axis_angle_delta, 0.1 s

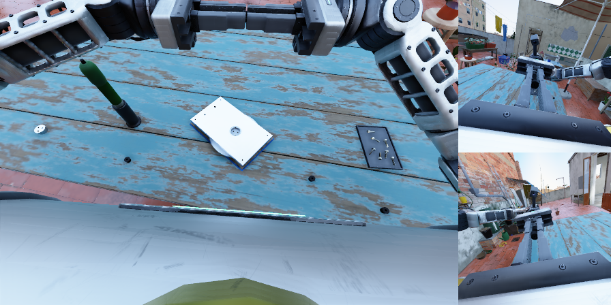R 421 -14 1074, 1 100 0, 100 -1 0, 13. L 420 12 1075, 1 -100 0, -100 -1 0, 15. Base. Head 4 64. Camera 102 4 1225, 44 3 -90, 7 -100 0

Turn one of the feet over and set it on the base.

right position: 0.0 0.0 0.0; gripper: 0.0
left position: 0.0 0.0 0.0; rotation: -0.01 -0.02 -1.00 0.5; gripper: 0.0
base: 0.0 0.0 0.0
